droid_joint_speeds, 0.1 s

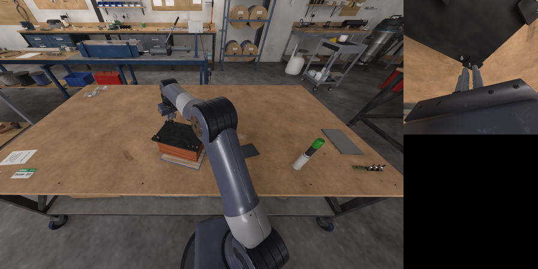R joints -30 48 47 2 65 -7, 630 335 217, 27 20 -94, -59 81 0, 11. Torso joints 430. Base. Head 0 45. Camera 22 154 697, 70 0 -71, 0 -100 0

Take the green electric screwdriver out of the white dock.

[-0.13, 0.03, -0.09, -0.42, 0.10, 1.29, 0.90, 0.000, 0.000, 0.000, 0.00, 0.00, 0.00]
